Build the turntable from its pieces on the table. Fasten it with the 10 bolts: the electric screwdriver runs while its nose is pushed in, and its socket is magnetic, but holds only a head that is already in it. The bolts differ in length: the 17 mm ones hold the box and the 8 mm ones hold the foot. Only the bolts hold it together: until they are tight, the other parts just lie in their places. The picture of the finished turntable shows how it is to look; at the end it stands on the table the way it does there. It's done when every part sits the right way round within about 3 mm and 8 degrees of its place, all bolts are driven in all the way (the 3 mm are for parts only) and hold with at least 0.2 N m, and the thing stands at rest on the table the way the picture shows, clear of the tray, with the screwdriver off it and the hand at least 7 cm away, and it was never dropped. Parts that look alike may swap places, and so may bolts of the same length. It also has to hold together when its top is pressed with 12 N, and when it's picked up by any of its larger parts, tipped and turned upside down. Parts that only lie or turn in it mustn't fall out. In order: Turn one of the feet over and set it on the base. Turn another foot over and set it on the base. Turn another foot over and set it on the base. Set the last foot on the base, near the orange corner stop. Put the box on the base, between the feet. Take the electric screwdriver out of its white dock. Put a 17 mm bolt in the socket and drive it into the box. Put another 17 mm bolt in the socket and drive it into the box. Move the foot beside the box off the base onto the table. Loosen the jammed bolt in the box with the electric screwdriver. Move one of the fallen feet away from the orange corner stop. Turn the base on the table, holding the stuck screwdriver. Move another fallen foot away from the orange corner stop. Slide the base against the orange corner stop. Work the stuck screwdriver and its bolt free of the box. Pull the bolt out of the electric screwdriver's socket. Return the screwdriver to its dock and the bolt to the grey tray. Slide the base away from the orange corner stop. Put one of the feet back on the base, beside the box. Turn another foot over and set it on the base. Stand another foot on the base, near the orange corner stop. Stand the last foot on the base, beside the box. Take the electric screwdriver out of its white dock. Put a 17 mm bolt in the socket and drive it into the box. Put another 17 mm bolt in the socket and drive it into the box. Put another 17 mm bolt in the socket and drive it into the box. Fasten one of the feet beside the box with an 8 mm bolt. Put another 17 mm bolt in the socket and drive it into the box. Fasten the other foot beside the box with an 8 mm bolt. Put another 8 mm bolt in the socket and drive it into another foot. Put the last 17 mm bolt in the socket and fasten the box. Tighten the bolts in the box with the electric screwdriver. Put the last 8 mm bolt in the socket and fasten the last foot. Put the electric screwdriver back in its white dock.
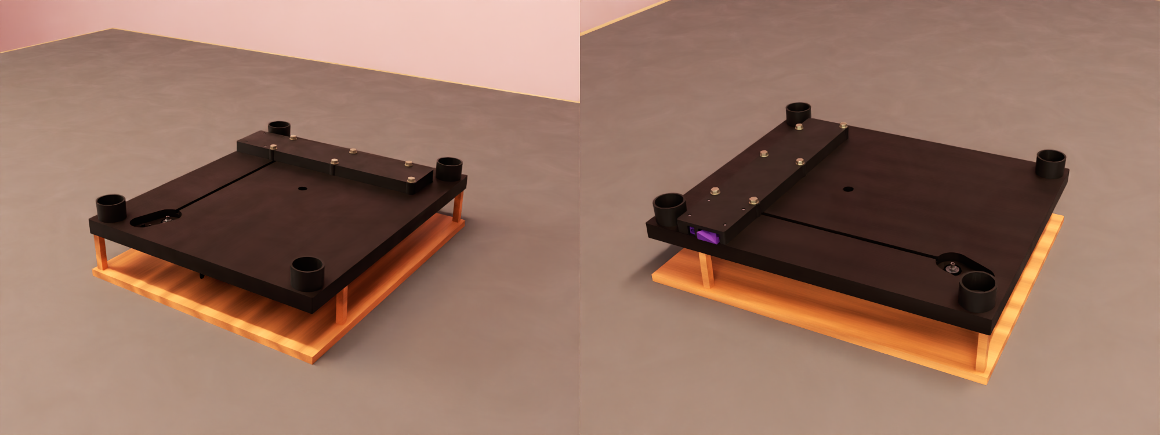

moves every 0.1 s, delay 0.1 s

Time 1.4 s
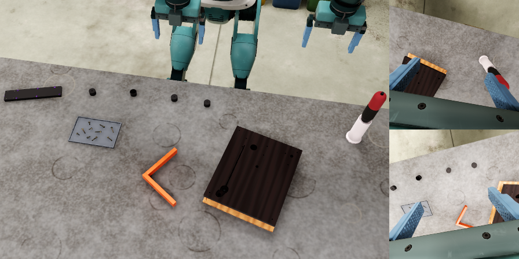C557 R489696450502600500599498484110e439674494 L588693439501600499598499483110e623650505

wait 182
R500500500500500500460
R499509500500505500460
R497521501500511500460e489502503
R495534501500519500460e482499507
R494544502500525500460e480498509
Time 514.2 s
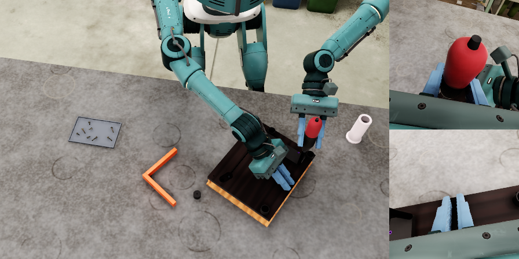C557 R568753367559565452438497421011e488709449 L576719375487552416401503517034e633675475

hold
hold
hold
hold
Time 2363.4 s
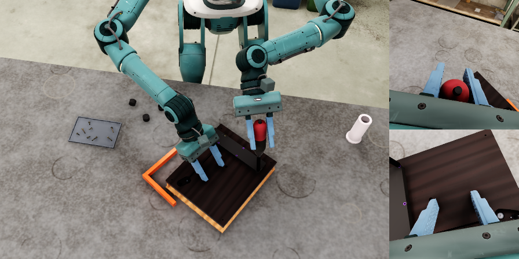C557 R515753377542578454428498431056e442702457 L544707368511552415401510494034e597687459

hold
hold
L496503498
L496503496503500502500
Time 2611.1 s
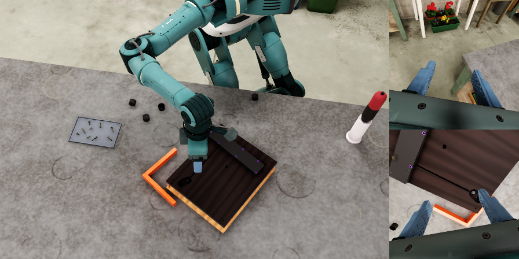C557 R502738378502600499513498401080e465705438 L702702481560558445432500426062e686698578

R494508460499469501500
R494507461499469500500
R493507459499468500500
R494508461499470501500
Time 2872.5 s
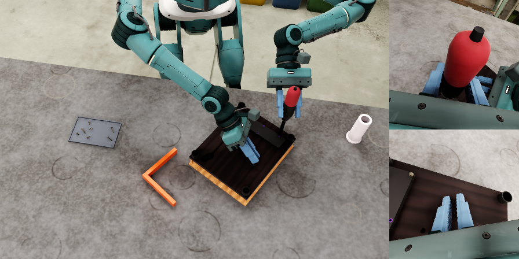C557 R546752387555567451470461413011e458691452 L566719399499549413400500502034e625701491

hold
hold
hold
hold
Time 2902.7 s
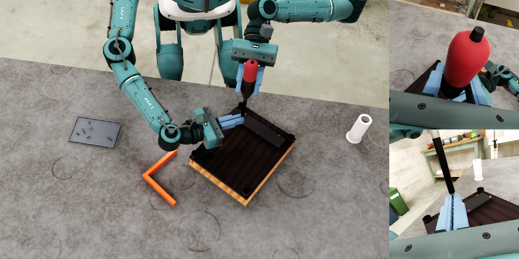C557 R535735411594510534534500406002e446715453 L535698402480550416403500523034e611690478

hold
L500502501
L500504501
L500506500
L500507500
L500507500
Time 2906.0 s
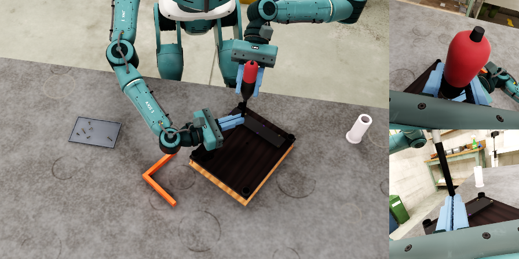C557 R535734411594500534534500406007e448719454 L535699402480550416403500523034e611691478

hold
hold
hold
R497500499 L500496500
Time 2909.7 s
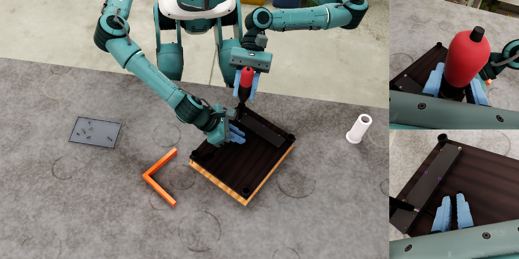C557 R537753405573568498499498400011e445693452 L535715412479550416403500524034e616699482

L500502500
L500502500
L500501500
hold
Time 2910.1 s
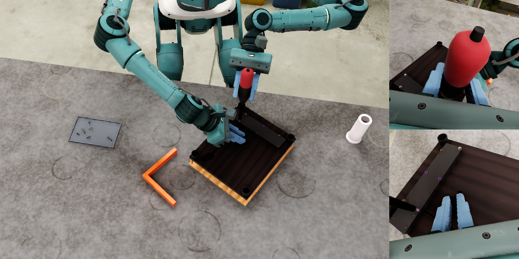C557 R537753405573568498499498400011e445693452 L535716412479550416403500524034e616700482

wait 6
L500501500
L500503500
L500504500
L500503500
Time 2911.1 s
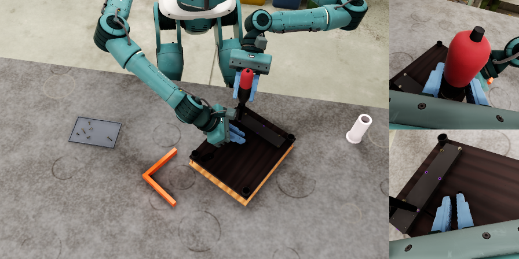C557 R537753405573568498499498400011e445693452 L535717412479550416403500524034e616700482

L500504500
L500505500
L500506500
L500508500
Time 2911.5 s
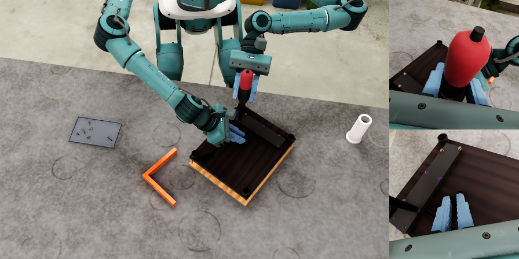C557 R537753405573569498499498400011e445693452 L535718412479549416403501524034e616701482

hold
L500507499
hold
hold
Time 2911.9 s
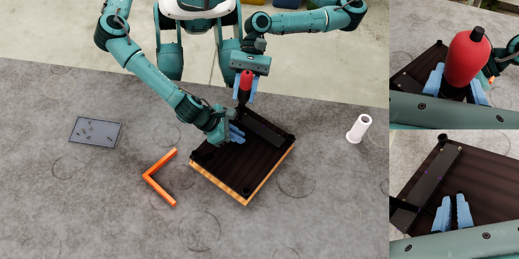C557 R537753405573569498499498400011e445693452 L535719412479549415403500524034e616702482

hold
hold
hold
hold
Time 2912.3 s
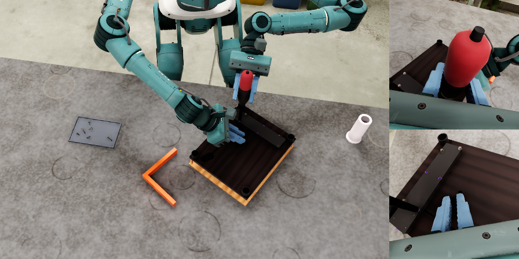C557 R537753405573569498499498400011e445693452 L535719412479549415403501524034e616702482

L500506499
hold
hold
L500506499
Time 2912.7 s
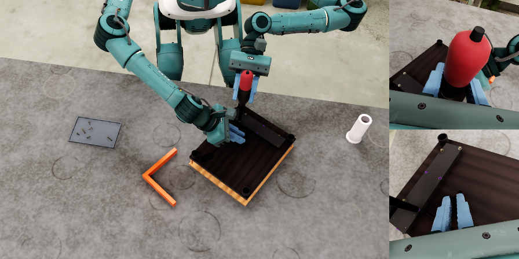C557 R537753405573569498499498400011e445693452 L535719412479549416403501524034e616702482

hold
hold
L500506499
hold
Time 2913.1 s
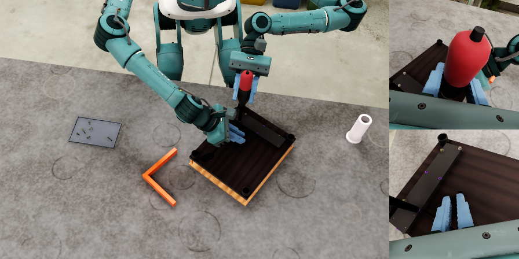C557 R537753405573569498499498400011e445693452 L535719412479549416403501524034e616702482

hold
hold
hold
L500506499
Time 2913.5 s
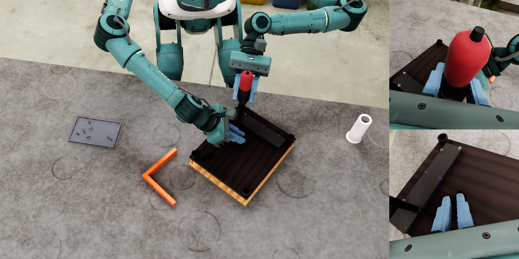C557 R537753405573569498499498400011e445693452 L535719412479549416403501524034e616702482

hold
hold
hold
L500506500
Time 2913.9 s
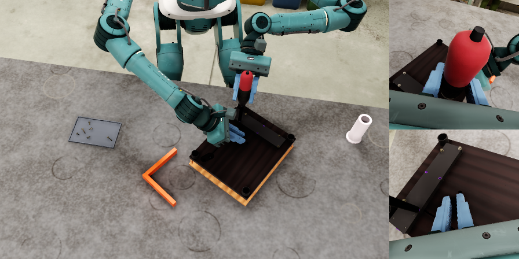C557 R537753405573569498499498400011e445693452 L535719412479549416403501524034e616702482

hold
hold
hold
L500506499
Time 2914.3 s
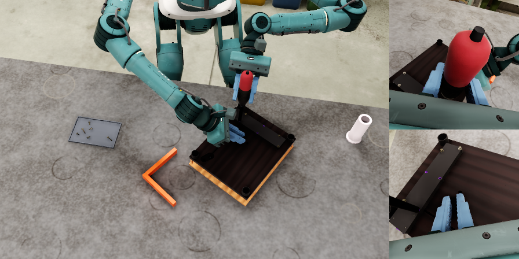C557 R537753405573569498499498400011e445693452 L535719412479549415403501524034e616702482

hold
hold
L500506499
hold
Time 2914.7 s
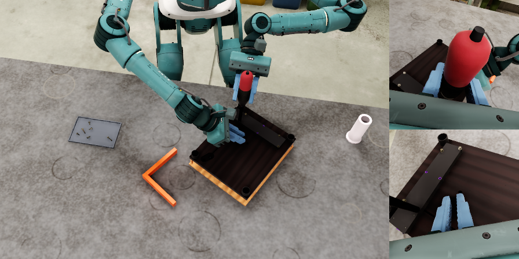C557 R537753405573569498499498400011e445693452 L535720412479549415403501524034e616702482

hold
L500506499
hold
hold
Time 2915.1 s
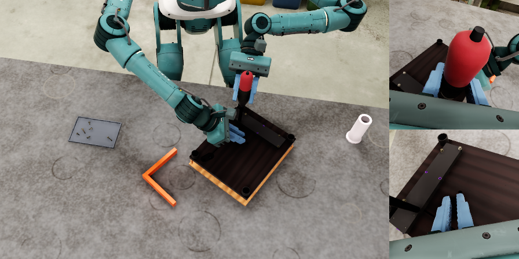C557 R537753405573569498499498400011e445693452 L535720412479549416403500524034e616702482

L500506500
hold
hold
L500506499
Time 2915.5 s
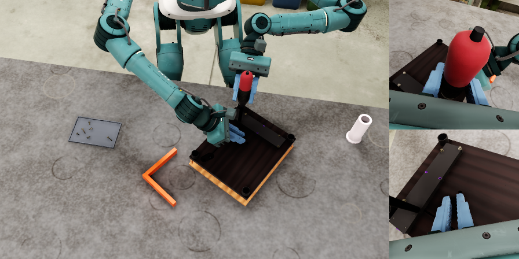C557 R537753405573569498499498400011e445693452 L535720412479549415403501524034e616702482

hold
L500506499
hold
hold
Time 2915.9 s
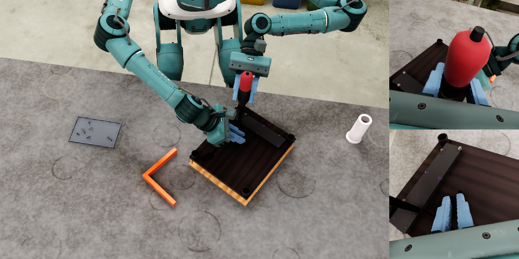C557 R537753405573569498499498400011e445693452 L535720412479549415403500524034e616702482

hold
L500506500
hold
hold
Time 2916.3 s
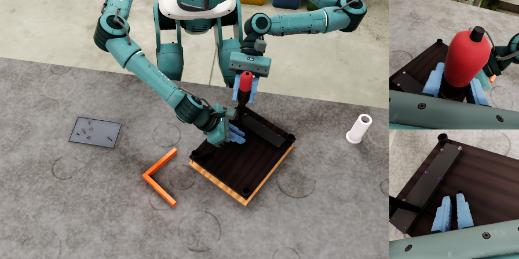C557 R537753405573569498499498400011e445693452 L535720412479549415403501524034e616702482

hold
hold
L500507499
hold
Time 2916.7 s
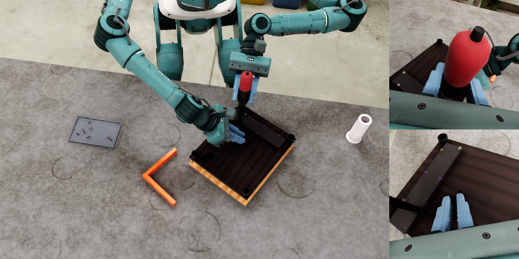C557 R537753405573569498499498400011e445693452 L535720412480549415403500524034e616703482

hold
hold
hold
hold
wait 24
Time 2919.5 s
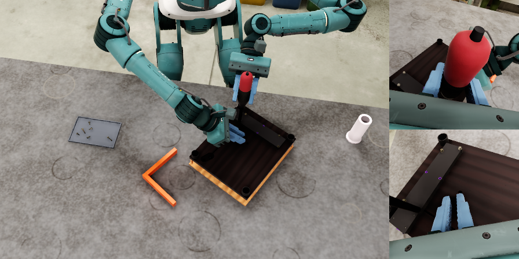C557 R537753405573569498499498400011e445693452 L535720412479549415403501524034e616702482

hold
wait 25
L500505499
L500497500
L499488500
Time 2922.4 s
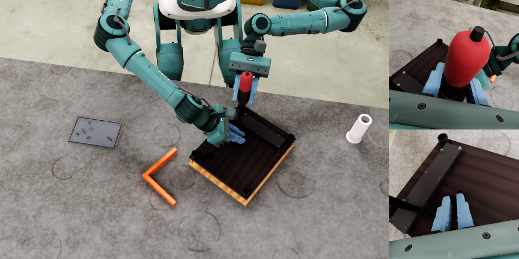C557 R537753405573569498499498400011e445693452 L535719412479549416403500524034e616702482

L499484500
R499503501 L500479500
R497495501 L501489499
R492486501500500502503 Le500494500
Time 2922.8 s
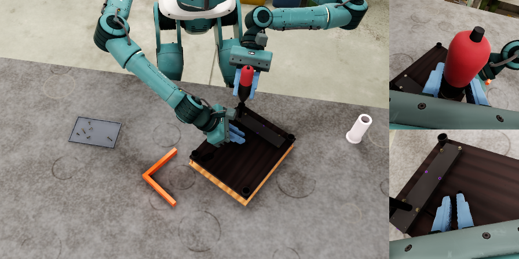C557 R537753405573569498499498400011e445693452 L535714412479550416403500524034e616699482

R480482500502505504503
R468488500505511507495
R457498501508518511500
R450504502510524514500
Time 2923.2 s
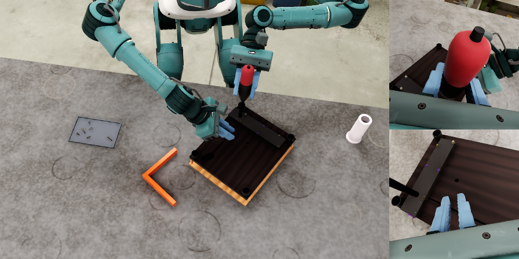C557 R523747406564577492483504402008e436680454 L535713412479550416403500524034e616698482

R448505502511526516500e488464514
R448504503511526517500e490473513
R448504504511527517500e489480511
R448504505511527516500e489487509
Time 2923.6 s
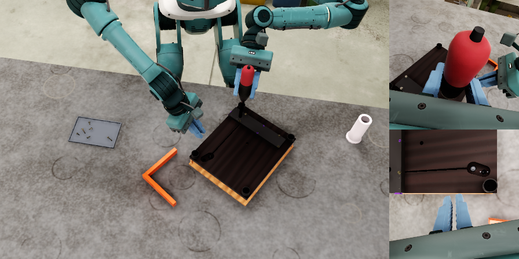C557 R504749407542590485449510415008e432669459 L535713412479550416403500524034e616698482

R447505505511527516500e487494507
R446505505511527516500e484501505
R446503506511528513500e480505505
R444504507510530511500e475510506
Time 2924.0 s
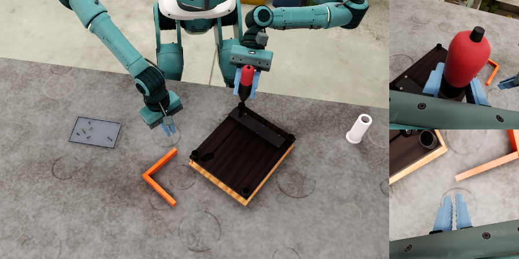C557 R478750409512599490414506450008e423666463 L535713412479550416403500524034e616698482

R445503506508531509500e470513509
R447501505506531506500e467516511
R449501505505532504500e466519513
R450502505503533503500e467521515
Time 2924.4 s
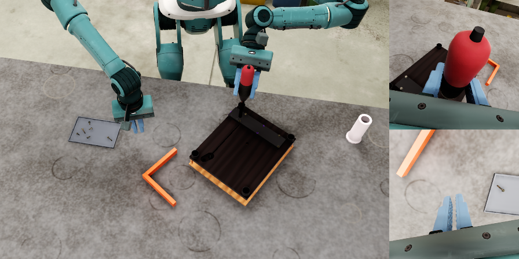C557 R458751411501600497401500489008e413671467 L535713412479550416403500524034e616698482

R450503504502533502500e469522518
R449503504502533501500
R450503504501533501500
R453504504500531501500e478512518
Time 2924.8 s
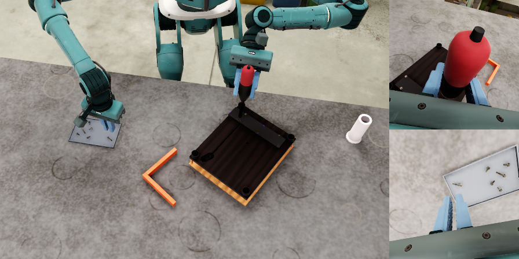C557 R436752413498600501408498539008e399679474 L535713412479550416403500524034e616699482

R462510504500525500500
R472517503500518500500
R485520501500510501500
R495520501
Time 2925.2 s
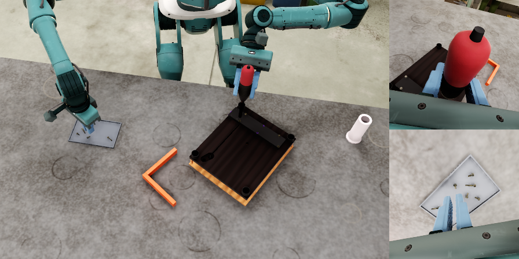C557 R420759414498600502427497569008e391685481 L535713412479550416403500524034e616698482

R500512500500500500500
hold
R501500500
hold
hold
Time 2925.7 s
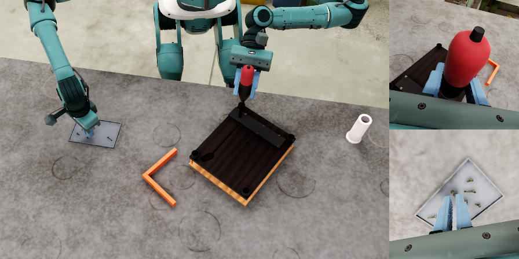C557 R420762414498600502427497569008e391686480 L535713412479550416403500524034e616698482

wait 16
R500501501
R501504502
R502506502
R502507502
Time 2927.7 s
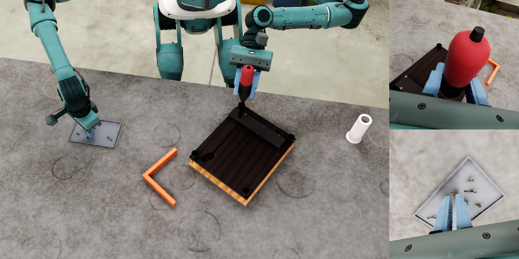C557 R421763414498600502427497569008e391686480 L535713412479550416403500524034e616698482

R501507502
R500505501
R500503499
R500502499
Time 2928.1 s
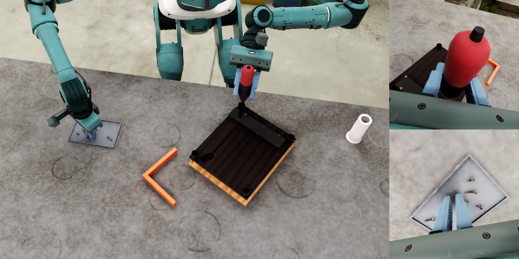C557 R421766415498600502427497569008e392687480 L535713412479550416403500524034e616698482

R500502500
hold
R500501501500500500492
hold
R499501501
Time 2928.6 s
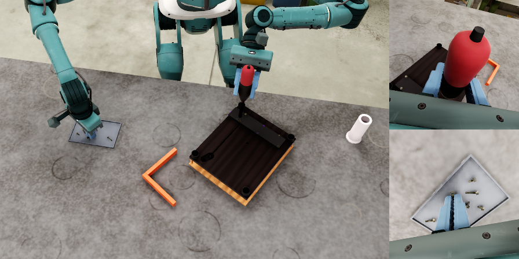C557 R421766414498600502427497569002e392687480 L535713412479550416403500524034e616698482

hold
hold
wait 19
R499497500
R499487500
